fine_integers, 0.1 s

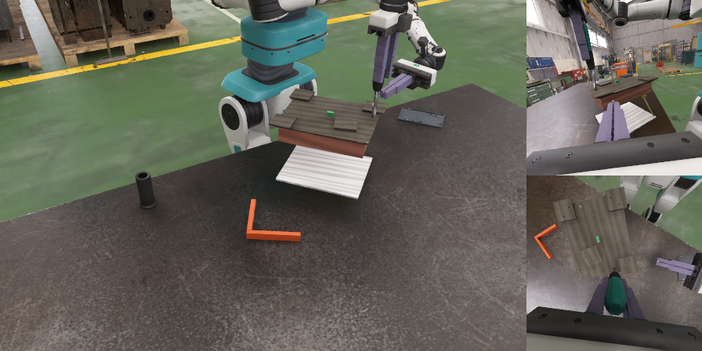R 502 -106 311, -1 0 -100, -11 99 0, 27. L 430 40 185, 0 -99 -14, -100 0 -1, 2. Base. Camera 1111 -1067 802, -60 54 -59, 67 74 0
50209,-10604,31094,1668,-31317,-51,2680,43038,4027,18504,13065,-13185,11408,162,0,0,0

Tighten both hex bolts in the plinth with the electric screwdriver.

50219,-10886,31194,-5286,-30921,-69,1679,43035,4050,18495,13066,-13187,11409,9,-4,1,1
